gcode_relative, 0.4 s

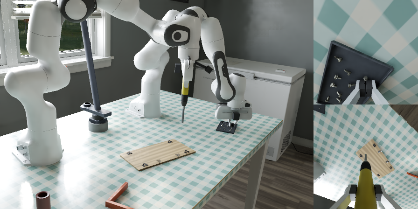R 436 104 310, 0 0 -100, 56 -83 0, 30. L 513 523 16, 0 0 -100, 76 65 0, 2. Camera 1085 -1031 635, -55 78 -31, 81 59 5

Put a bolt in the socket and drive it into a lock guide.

T1 G91 G1 X0.0 Y0.0 Z0.0 A0.0 B0.0 C0.0 S0.0
T2 G91 G1 X-1.0 Y-4.6 Z14.9 A-1.5 B-0.5 C3.3 S0.0
